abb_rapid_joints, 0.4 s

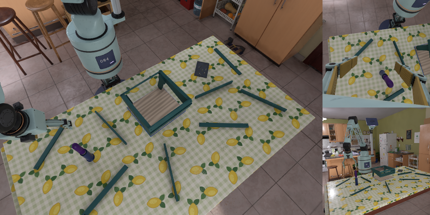R joints 39 40 107 -7 48 -16, 521 -434 267, -27 10 -96, 30 95 2, 145. Torso joints 231. Base. Camera 1075 -203 1050, -41 29 -87, 57 82 0
MoveAbsJ [38.8,40.5,107.1,-6.8,48.3,-16.1], vmax, fine, tool0;
g_MoveTo 145.0;
Set_torso [231.5];
Set_base [0.0,0.0,0.0];

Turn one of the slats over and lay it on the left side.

MoveAbsJ [43.7,52.3,95.0,-6.3,63.2,-7.3], vmax, fine, tool0;
g_MoveTo 76.2;
